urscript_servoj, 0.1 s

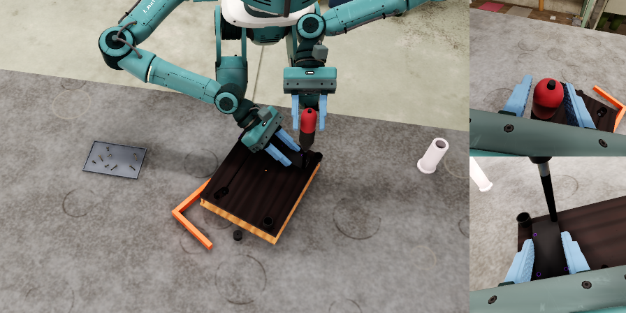R joints 75 46 -93 110 -130 25 30, 520 -33 825, 51 69 -52, 80 -60 0, 38. L joints 117 15 -108 105 -135 69 91, 566 -20 1011, 89 -12 -44, -19 -98 -11, 44. Torso joints 269. Base. Camera 1154 -239 1830, -54 6 -84, 10 100 0
servoj([1.3161, 0.7965, -1.6208, 1.9129, -2.2677, 0.4321, 0.5222]) # right
rq_move(166) # right
servoj([2.0476, 0.2584, -1.8903, 1.8322, -2.3494, 1.2039, 1.5905]) # left
rq_move(154) # left
set_torso([0.269])
set_base([0.000, 0.000, 0.0000])

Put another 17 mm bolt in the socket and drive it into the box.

servoj([1.3075, 0.7905, -1.6128, 1.9101, -2.2822, 0.4541, 0.5404]) # right
rq_move(208) # right
servoj([2.0462, 0.2594, -1.8899, 1.8305, -2.3491, 1.2009, 1.5902]) # left
set_base([0.000, 0.000, -0.0003])
